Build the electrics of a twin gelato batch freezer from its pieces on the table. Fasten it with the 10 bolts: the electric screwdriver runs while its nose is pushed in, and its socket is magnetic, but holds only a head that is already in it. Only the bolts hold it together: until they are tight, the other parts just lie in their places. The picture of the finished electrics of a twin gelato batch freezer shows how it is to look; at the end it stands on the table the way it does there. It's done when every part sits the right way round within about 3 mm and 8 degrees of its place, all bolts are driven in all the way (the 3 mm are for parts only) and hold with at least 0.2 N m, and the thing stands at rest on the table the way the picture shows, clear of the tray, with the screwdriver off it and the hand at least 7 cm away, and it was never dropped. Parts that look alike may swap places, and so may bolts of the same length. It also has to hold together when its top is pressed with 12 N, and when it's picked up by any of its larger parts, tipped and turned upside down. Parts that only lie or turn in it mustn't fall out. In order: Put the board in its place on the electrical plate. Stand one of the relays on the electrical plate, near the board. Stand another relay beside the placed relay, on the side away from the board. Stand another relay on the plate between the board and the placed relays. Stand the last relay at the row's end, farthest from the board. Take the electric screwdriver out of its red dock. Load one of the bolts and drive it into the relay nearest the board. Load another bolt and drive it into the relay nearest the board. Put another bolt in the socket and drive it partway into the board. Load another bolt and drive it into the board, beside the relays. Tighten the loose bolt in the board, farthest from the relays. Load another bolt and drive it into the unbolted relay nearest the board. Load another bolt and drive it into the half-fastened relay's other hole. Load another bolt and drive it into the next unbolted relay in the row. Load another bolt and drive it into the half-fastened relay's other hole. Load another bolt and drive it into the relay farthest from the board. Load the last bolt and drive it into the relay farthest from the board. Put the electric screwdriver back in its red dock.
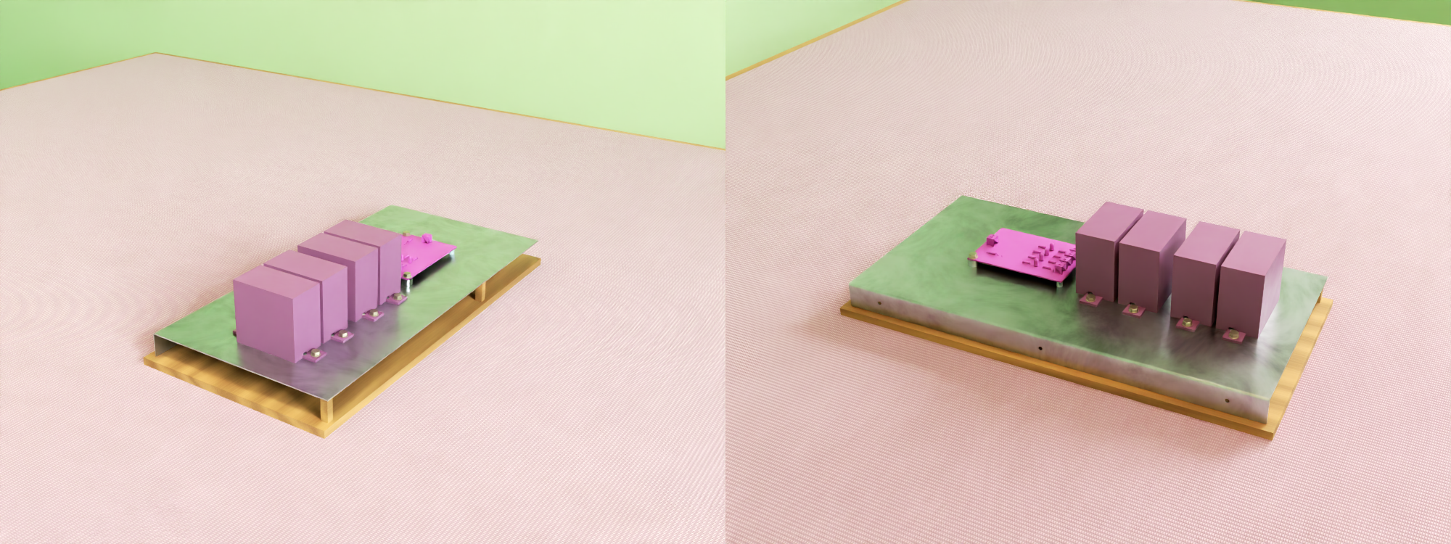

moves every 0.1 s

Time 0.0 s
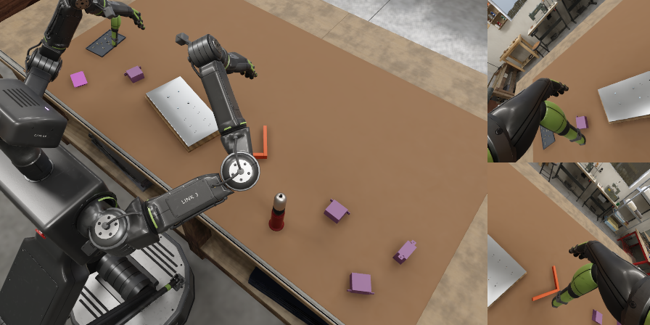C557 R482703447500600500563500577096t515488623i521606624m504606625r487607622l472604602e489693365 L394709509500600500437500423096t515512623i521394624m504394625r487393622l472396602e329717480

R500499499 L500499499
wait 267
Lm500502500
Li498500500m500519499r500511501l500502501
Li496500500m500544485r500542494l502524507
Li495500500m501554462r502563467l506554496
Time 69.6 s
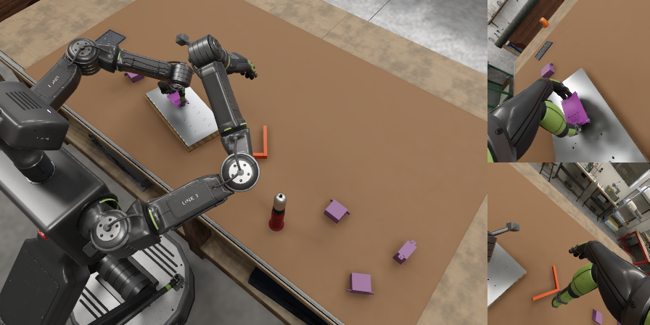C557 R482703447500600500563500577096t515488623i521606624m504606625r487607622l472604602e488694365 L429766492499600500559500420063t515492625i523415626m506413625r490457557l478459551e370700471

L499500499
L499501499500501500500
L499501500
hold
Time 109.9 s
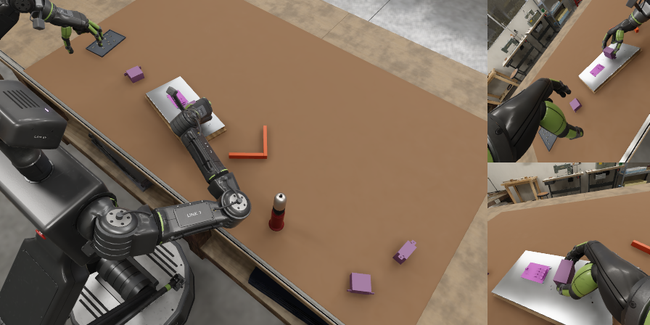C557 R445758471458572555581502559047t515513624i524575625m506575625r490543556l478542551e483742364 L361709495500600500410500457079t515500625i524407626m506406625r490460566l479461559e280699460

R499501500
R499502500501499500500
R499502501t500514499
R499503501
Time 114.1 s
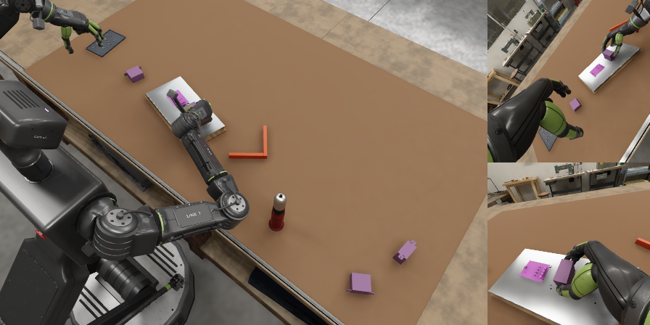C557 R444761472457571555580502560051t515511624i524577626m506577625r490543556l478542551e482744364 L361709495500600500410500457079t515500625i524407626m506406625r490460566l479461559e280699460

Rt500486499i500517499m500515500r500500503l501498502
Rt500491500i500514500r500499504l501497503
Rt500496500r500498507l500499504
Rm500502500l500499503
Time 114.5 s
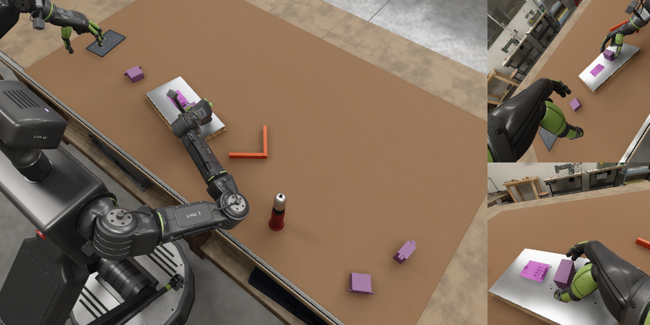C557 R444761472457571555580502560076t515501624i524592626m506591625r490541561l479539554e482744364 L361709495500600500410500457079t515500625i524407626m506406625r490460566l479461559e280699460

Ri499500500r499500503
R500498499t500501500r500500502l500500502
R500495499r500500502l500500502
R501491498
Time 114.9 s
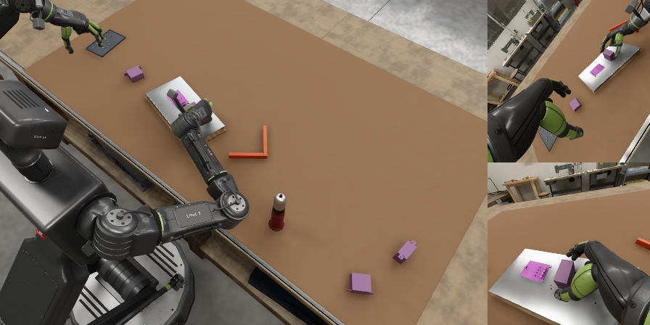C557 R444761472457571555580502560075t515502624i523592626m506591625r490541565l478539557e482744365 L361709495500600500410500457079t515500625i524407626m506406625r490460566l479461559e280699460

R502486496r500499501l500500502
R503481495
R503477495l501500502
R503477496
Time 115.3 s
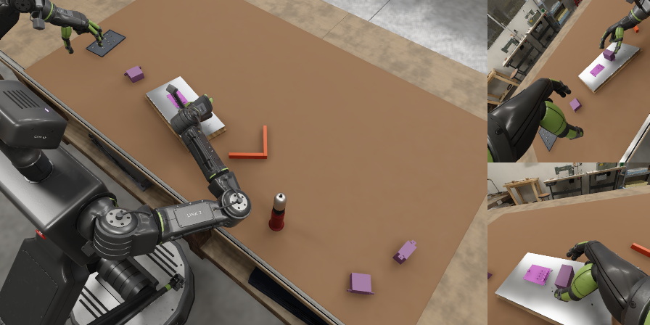C557 R445753471457571555580501560075t515502624i523592626m506591625r490540566l478539559e483740365 L361709495500600500410500457079t515500625i524407626m506406625r490460566l479461559e280699460

R502483497
R502489497
hold
hold
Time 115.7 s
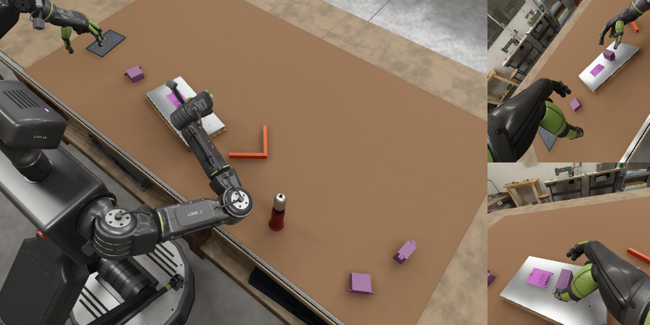C557 R446749470457571555580502560075t515502624i523592626m506591625r490540566l479539560e484738365 L361709495500600500410500457079t515500625i524407626m506406625r490460566l479461559e280699460

R500499499
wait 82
Lt500501500i500499500m500501500
Lt500503500i498496500m499514497
Lt500507499i495492499m499539481
Lt500510499i493490499m500544463
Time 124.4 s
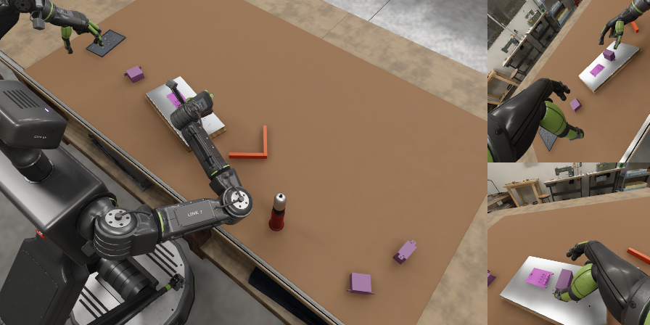C557 R446749470457571555580502560075t515502624i523592626m506591625r490540566l479539560e484738365 L361709495500600500410500457074t515503624i521402626m505426619r490460566l479461559e280699460

Lt500509498i494492498m501529459
Lt500505499m501512474
hold
Lm500501494
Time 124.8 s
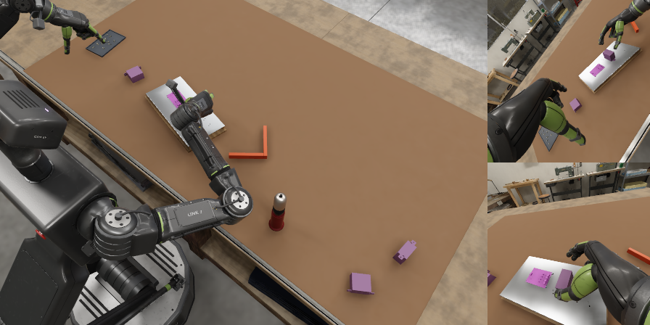C557 R446749470457571555580502560075t515502624i523592626m506591625r490540566l479539560e484738365 L361709495500600500410500457072t515512623i515394624m506457579r490460566l479461559e280699460

Lm500500495
hold
hold
hold
L502500499500501500500
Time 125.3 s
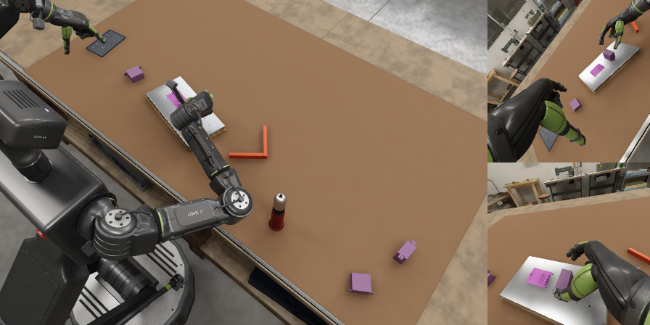C557 R446749470457571555580502560075t515502624i523592626m506591625r490540566l479539560e484738365 L361709495500600500410500457072t515512623i515394623m506457574r490460566l479461559e280699460

L505502499500503500500
L511506499500506500500
L518511499500511500500
L523515500500514499500t500491502i499516502
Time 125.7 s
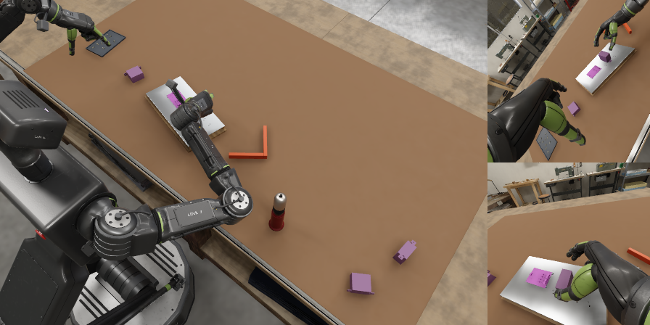C557 R446749470457571555580501560075t515502624i523592626m506591625r490540566l479539560e484738365 L366712496500600500406500465072t515512623i515394624m506457574r490460566l479461559e282698462

L525516499500515499500t500488501i499518498
L524516499500515499500t500487501i500515495
L522513500500513499500t500491497i501513483
L519511501500511499500t500491492i501511486
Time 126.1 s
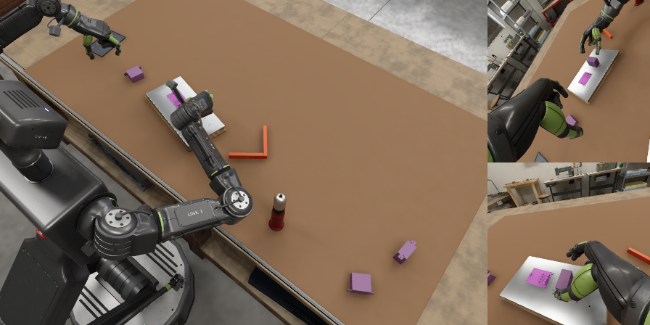C557 R446749470457571555580502560075t515502624i523592626m506591625r490540566l479539560e484738365 L376720496501600499401501486045t515497624i515418617m506457574r490460566l479461559e288697466

L517509500500510499500t501488483i502510490
L516510500500510500500t501490485i502509497
L517511500500510500500t501489491i502512500
L520513499500511499500t501489497i501511501
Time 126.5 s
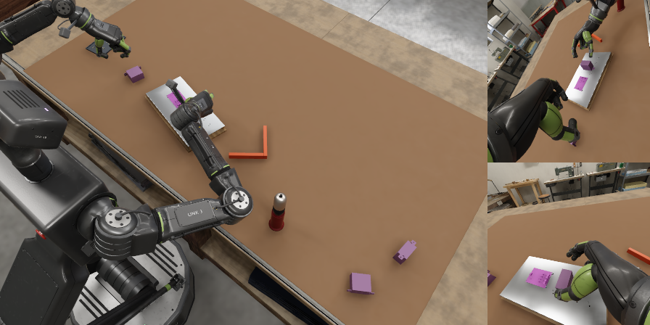C557 R446749470457571555580502560075t515502624i523592626m506591625r490540566l479539560e484738365 L384725497501600499400501502024t516483607i518431608m506457574r490460566l479461559e294696470

L523514500500513499500t501488499i500505500
L526516500500515499500t501491499i500503499e526497512
L529518500500517499500t500494500i500501500
L531519499500518499500t499502499i500503499
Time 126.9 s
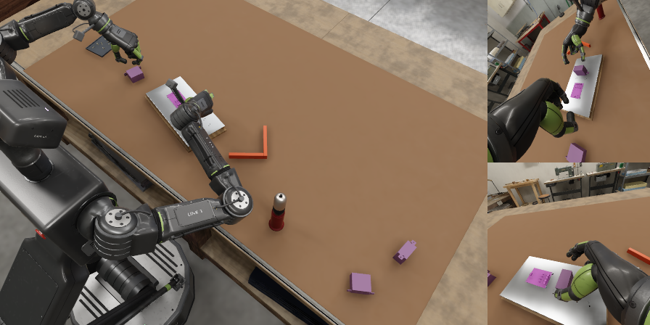C557 R446748470457571555580501560075t515502624i523592626m506591625r490540566l479539560e484738365 L395732497502600498403502524008t518470606i518437608m506457574r490460566l479461559e305695475

L531520500500519499500t500497497i502509496m500500498r500500498l500500499
L531520501500519498500t501488494i503516491m500500497r500500497l501500497
L531520501500519498500t502484493i503515491m500500497r500500497
L531520501500519499500t500504503i498491504m500500502r500500502l500500502
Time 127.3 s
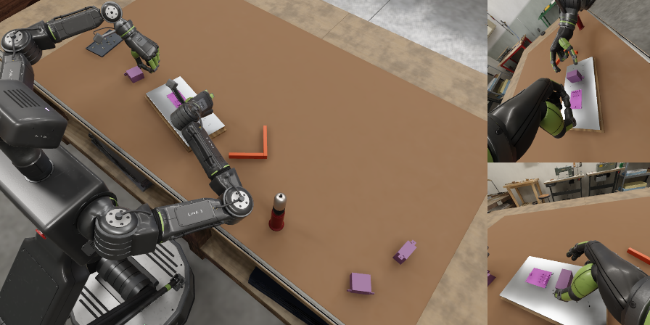C557 R446749470457572555580502560075t515502624i523592626m506591625r490540566l479539560e484738365 L408741498503600497414504550000t518462602i521450601m506457571r490460563l479461557e323699480

L532520501501518499500t500505504i497488506r500500502l500500502
L530522500501517499500r500500502l500500502e549510500
L525526499501515499500
L518529499501511499500
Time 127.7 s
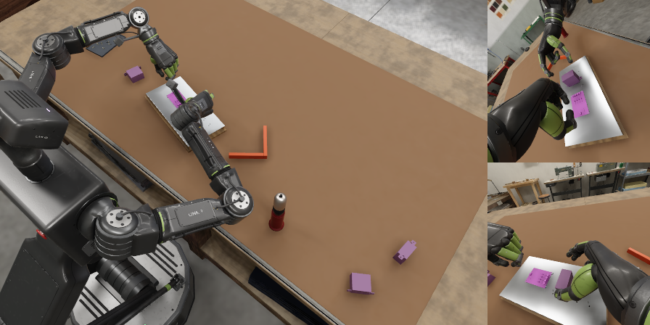C557 R446749470457571555580502560075t515502624i523592626m506591625r490540566l479539560e484738365 L421752499503600496429505571005t518467606i518439607m506457574r490460566l479461559e343704480

L510530499500506499500
L504528500500503500500
L501521500
L500512499
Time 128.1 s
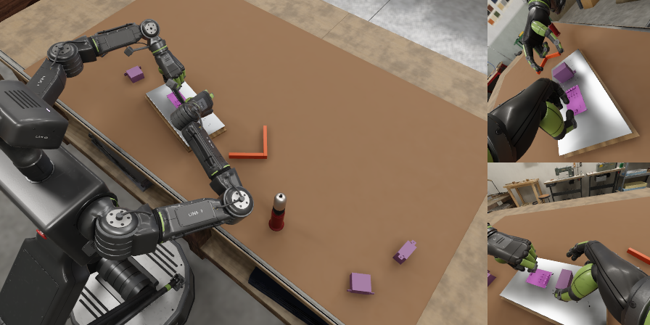C557 R446749470457571555580502560075t515502624i523592626m506591625r490540566l479539560e484738365 L424764499503600496434505575005t518467606i518438607m506457574r490460566l479461559e349711479

L500504499
hold
hold
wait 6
L499500498
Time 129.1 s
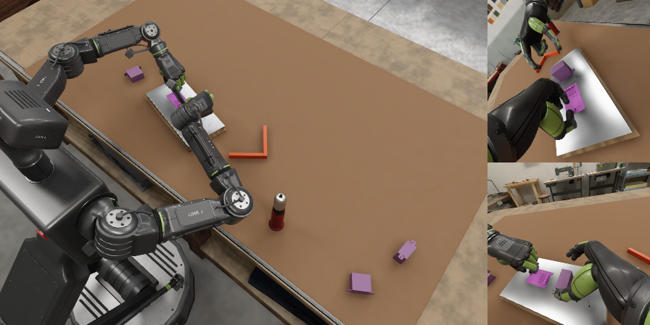C557 R446749470457571555580502560075t515502624i523592626m506591625r490540566l479539560e484738365 L424765499503600496434505575005t518467606i518438607m506457574r490460566l479461559e349712479

hold
L499501498
L500502499
L500503499500501500500
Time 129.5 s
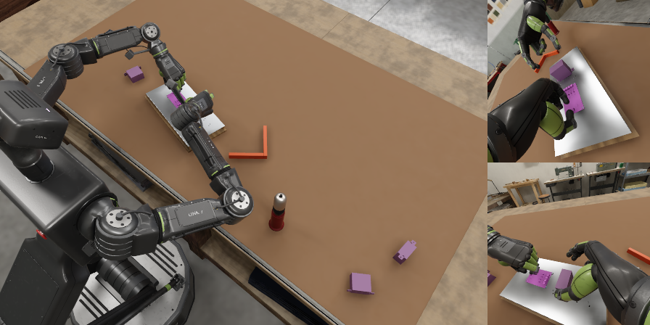C557 R446749470457571555580502560075t515502624i523592626m506591625r490540566l479539560e484738365 L424766499503600496434505575005t518467606i518438607m506457574r490460566l479461559e349712479

L500503498e503499499
L500504498
L500504498
L500504498500501500500
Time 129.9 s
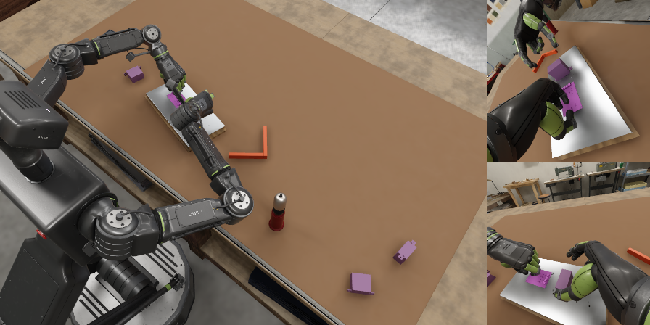C557 R446749470457571555580502560075t515502624i523592626m506591625r490540566l479539560e484738365 L424768499503600496435505576005t518467606i518438607m506457574r490460566l479461559e349712479

L500503498
L500503499
L500503499
L500502499
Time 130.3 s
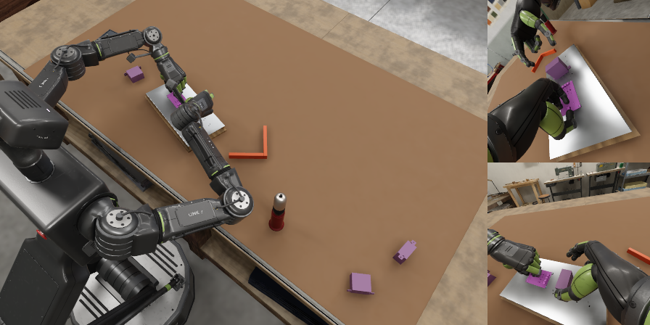C557 R446749470457571555580502560075t515502624i523592626m506591625r490540566l479539560e484738365 L424770499503600496435505576005t518467606i518438607m506457574r490460566l479461559e350713479

L500502499
L500502499
L499503499t500501501
L499499499
hold
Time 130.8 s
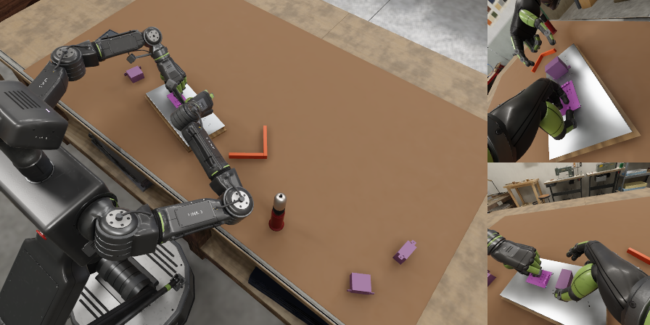C557 R446749470457571555580502560075t515502624i523592626m506591625r490540566l479539560e484738365 L424771499503600496435505576005t518467606i518438607m506457574r490460566l479461559e350714479

L500499499i500500501
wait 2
Lt499502501
Li499500500
L499500499
Lt500496501i500505500
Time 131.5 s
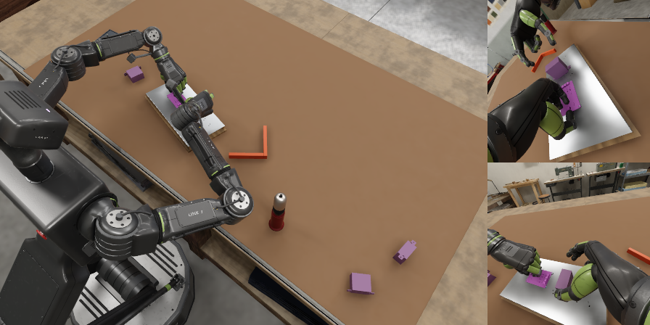C557 R446749470457571555580502560075t515502624i523592626m506591625r490540566l479539560e484738365 L424770499503600496435505576006t517468606i518439608m506457574r490460566l479461559e350714479

Lt500496500
Li501505500
Lt501501500i501505500
Lt501503500i501505500
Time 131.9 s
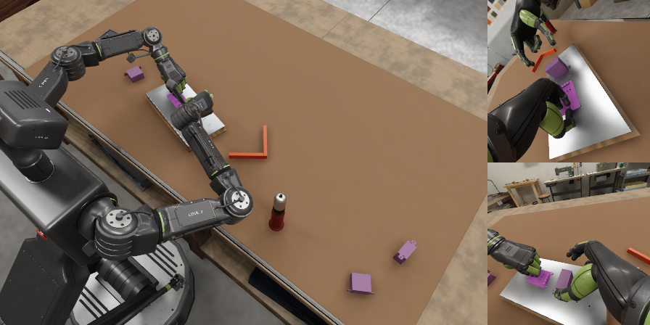C557 R446749470457571555580502560075t515502624i523592626m506591625r490540566l479539560e484738365 L424771499503600496435505576000t517465606i519444608m506457574r490460566l479461559e350714479

Li500504500
Lt500498499i500500499
Lt500494498i500501498m500500497r500499498l500500498
Li500502498r500500497l501500497
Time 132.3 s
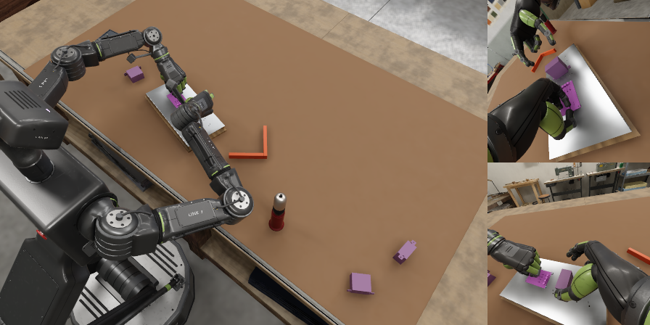C557 R446749470457571555580502560075t515502624i523592626m506591625r490540566l479539560e484738365 L424771499503600496435505576000t518465605i519447607m506457573r490460565l479461559e350714479

Lt501495499i501504499m500500497r500500497
Lm500500497r500500497l501499497
Lm500500497r500500497
Lt500495498i500505498m500500497r500500497l500500498
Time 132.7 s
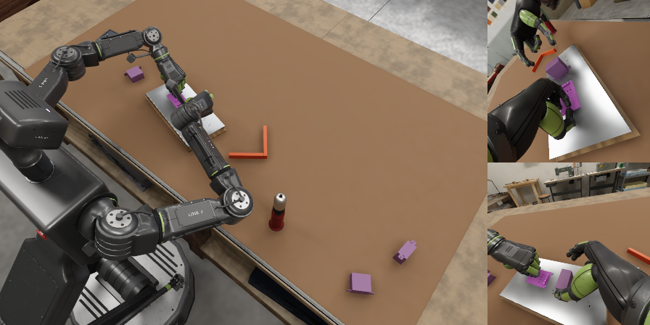C557 R446749470457571555580502560075t515502624i523592626m506591625r490540566l479539560e484738365 L424771499503600496435505576000t518464606i520447607m506457569r490460561l479460555e350714479

Lm500500497r500500497l500500498
L500499498m500500497l500500498
L500498499m500500497r499499498l500499498
L500496499
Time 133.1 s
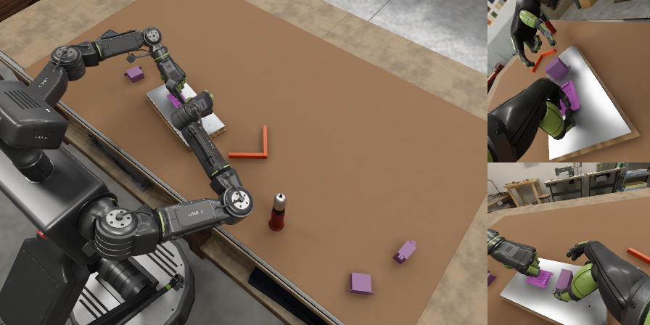C557 R446749470457571555580502560075t515502624i523592626m506591625r490540566l479539560e484738365 L424770499503600496435505576000t517464606i519447608m506457566r491460558l479460553e350714479

L500495498m500499498r500499498l500499499
Li501505497r500499499l500499499
Lm500499499
L500498499r500499499
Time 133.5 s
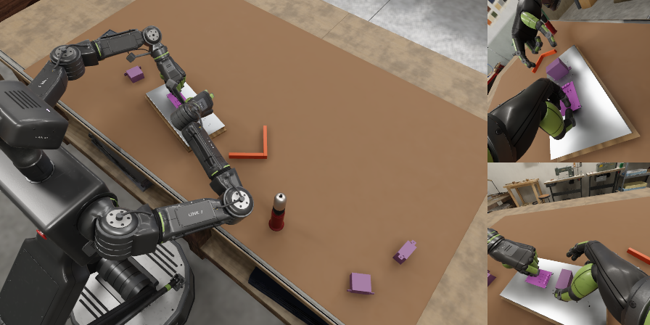C557 R446749470457571555580502560075t515502624i523592626m506591625r490540566l479539560e484738365 L424769499503600496435505576000t517464606i519447608m506455563r490458556l478458551e350713479

Lr500499499
Lr500499499
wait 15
Li501505496
hold
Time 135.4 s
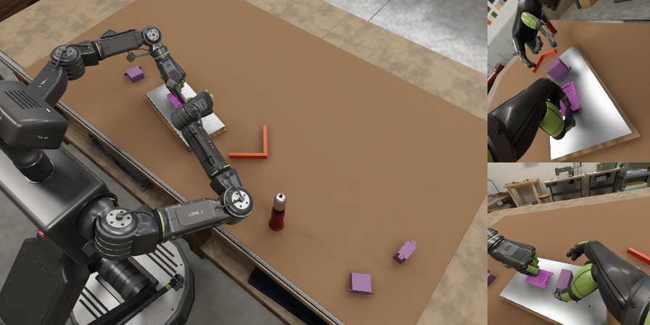C557 R446749470457571555580502560075t515502624i523592626m506591625r490540566l479539560e484738365 L424769499503600496435505576000t517464606i519447608m506455563r490457556l478458551e350713479

Lt501495498
Li501505497
hold
hold
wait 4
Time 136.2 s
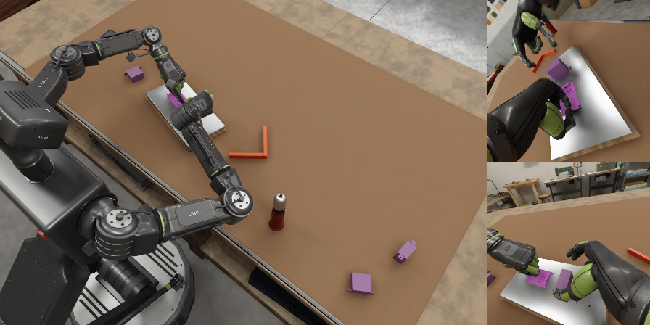C557 R446749470457571555580502560075t515502624i523592626m506591625r490540566l479539560e484738365 L424769499503600496435505576000t517464606i519447608m506455563r490457556l478458551e350713479

L501499498500499499500
hold
L500500499501499500500
L500500499
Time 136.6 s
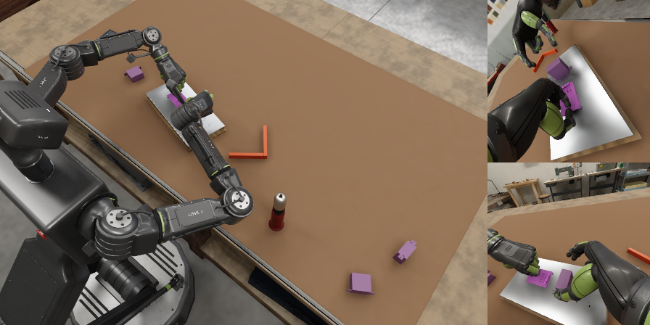C557 R446749470457571555580502560075t515502624i523592626m506591625r490540566l479539560e484738365 L425770498504600497434505575000t517464606i519447608m506455563r490457556l478458551e349713479

L500500499500499500500
L500500499
L500501499
hold
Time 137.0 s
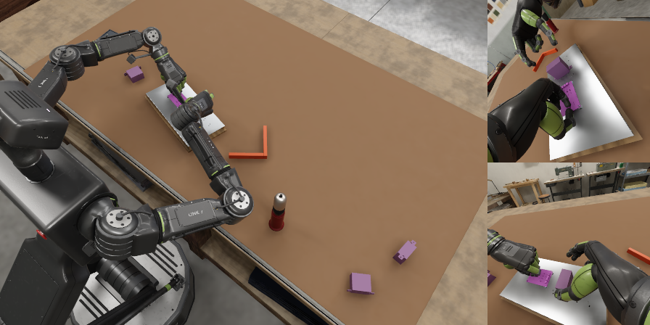C557 R446749470457571555580502560075t515502624i523592626m506591625r490540566l479539560e484738365 L425770498504600496434505575000t517464606i519447608m506455563r490457556l478458551e349714479

L499500498
L499500498
hold
L500499499
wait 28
L499498499
hold
L500498499500501500500
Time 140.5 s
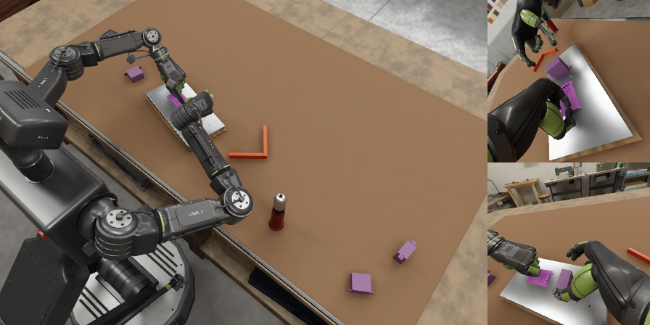C557 R446749470457571555580502560075t515502624i523592626m506591625r490540566l479539560e484738365 L425770498504600496434505575000t517464606i519447608m506455563r490457556l478458551e349714479

L500498499500502500500
L500498499500502500500
L500498499500502500500t500495498
L500498499500502500500
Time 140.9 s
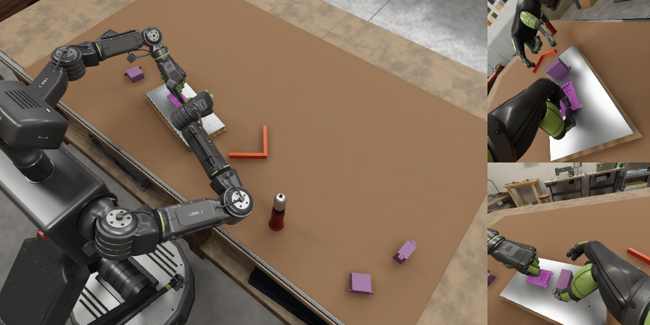C557 R446749470457571555580502560075t515502624i523592626m506591625r490540566l479539560e484738365 L425770498504600496436505576000t517464606i519447608m506455563r490457556l478458551e350714479

L499499499500502500500
L499500499
L500500499501501500500
L500500499
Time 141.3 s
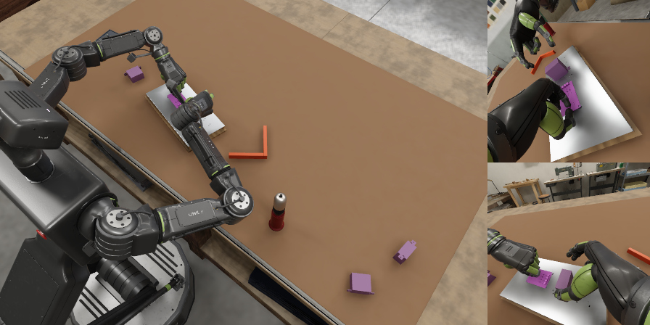C557 R446749470457571555580502560075t515502624i523592626m506591625r490540566l479539560e484738365 L425770498504600496438505578000t517464606i519447608m506455563r490457556l478458551e351714479

L500500499
hold
L500501498
hold
L500498499
hold
